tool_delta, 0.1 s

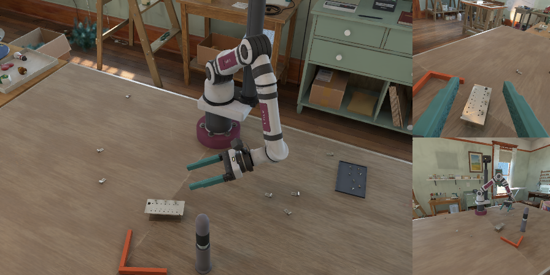R -45 782 709, -95 29 -11, -12 -3 99, 61. Camera 1718, -1 67 75, 100 1 0

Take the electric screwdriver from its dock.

R514460468513492494509
